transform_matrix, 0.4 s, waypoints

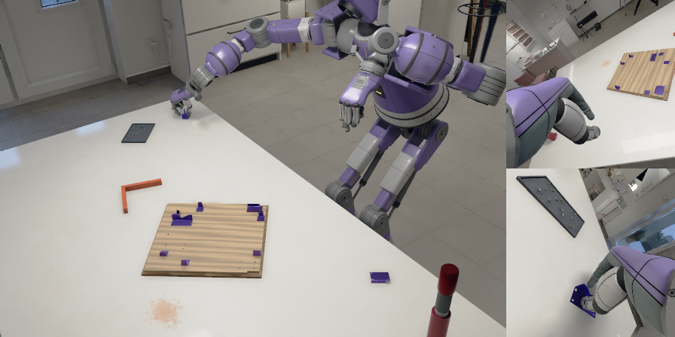R 555 -578 17, -15 -26 -95, 73 -68 7, 9, tips 14 29 124, 15 64 125, 7 43 75, -10 40 66. L 470 331 319, 0 0 -100, -97 -25 0, 5, tips 15 -32 124, 15 -62 125, 7 -44 74, -10 -41 66. Base. Camera 1308 1228 983, -43 -72 -55, -84 54 -6
right matrix: 0.667 0.730 -0.150 0.555 0.687 -0.680 -0.257 -0.578 -0.290 0.068 -0.955 0.017; gripper: 0.009; thumb: 0.014 0.029 0.124; index: 0.015 0.064 0.125; middle: 0.007 0.043 0.075; ring: -0.010 0.040 0.066
left matrix: 0.254 -0.967 0.000 0.470 -0.967 -0.254 -0.001 0.331 0.001 0.000 -1.000 0.319; gripper: 0.005; thumb: 0.015 -0.032 0.124; index: 0.015 -0.062 0.125; middle: 0.007 -0.044 0.074; ring: -0.010 -0.041 0.066
base: 0.000 0.000 0.000

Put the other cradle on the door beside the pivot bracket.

right matrix: 0.661 0.736 -0.149 0.555 0.692 -0.674 -0.260 -0.579 -0.292 0.069 -0.954 0.017; gripper: 0.003; thumb: 0.015 0.033 0.124; index: 0.015 0.060 0.125; ring: -0.010 0.040 0.065
left matrix: 0.260 -0.966 0.001 0.471 -0.966 -0.260 0.003 0.331 -0.003 -0.002 -1.000 0.319; gripper: 0.006
